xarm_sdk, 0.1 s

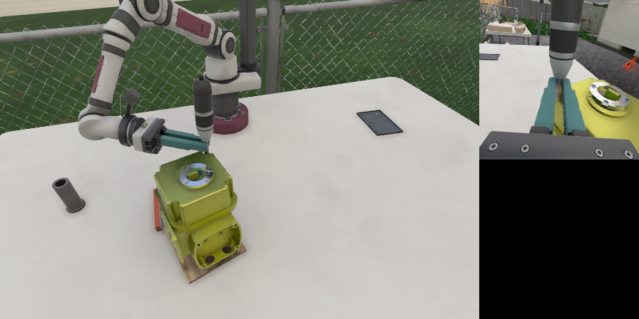R 401 -112 212, 37 92 -15, 93 -37 5, 10. Camera 866 -125 561, -74 15 -65, 22 97 -4
arm.set_servo_cartesian([400.7, -112.1, 212.4, 161.6, -81.1, 86.6])
arm.set_gripper_position(101)

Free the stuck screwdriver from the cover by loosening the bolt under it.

arm.set_servo_cartesian([399.8, -113.0, 213.0, 162.4, -81.3, 85.9])
arm.set_gripper_position(0)
